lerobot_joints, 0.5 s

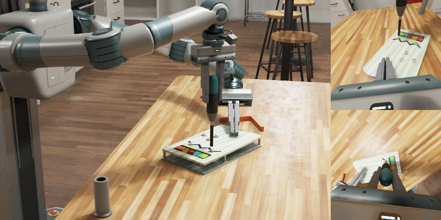R joints 98 19 -82 69 -87 102 -85, 722 -120 217, 0 0 -100, -71 -71 0, 35. L joints 72 32 -79 77 -71 45 134, 761 30 55, 22 -77 -61, -96 -27 0, 4. Torso joints 588. Base. Camera 1136 -1682 720, -32 89 -32, 94 34 -1
{"right_j1.pos": 97.9, "right_j2.pos": 19.3, "right_j3.pos": -82.1, "right_j4.pos": 68.6, "right_j5.pos": -87.1, "right_j6.pos": 102.3, "right_j7.pos": -84.8, "right_grip.pos": 27, "left_j1.pos": 72.4, "left_j2.pos": 31.6, "left_j3.pos": -78.6, "left_j4.pos": 76.7, "left_j5.pos": -70.6, "left_j6.pos": 45.4, "left_j7.pos": 134.3, "left_grip.pos": 3, "t1.pos": 587.6, "forward.pos": 0.0, "left.pos": 0.0, "turn_left.pos": 0.0}

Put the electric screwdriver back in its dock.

{"right_j1.pos": 108.0, "right_j2.pos": 31.2, "right_j3.pos": -89.0, "right_j4.pos": 78.3, "right_j5.pos": -77.3, "right_j6.pos": 102.8, "right_j7.pos": -86.1, "right_grip.pos": 0, "left_j1.pos": 72.6, "left_j2.pos": 31.6, "left_j3.pos": -79.0, "left_j4.pos": 76.8, "left_j5.pos": -70.9, "left_j6.pos": 45.5, "left_j7.pos": 134.7, "left_grip.pos": 5, "t1.pos": 585.0, "forward.pos": -0.1, "left.pos": 0.0, "turn_left.pos": 0.0}
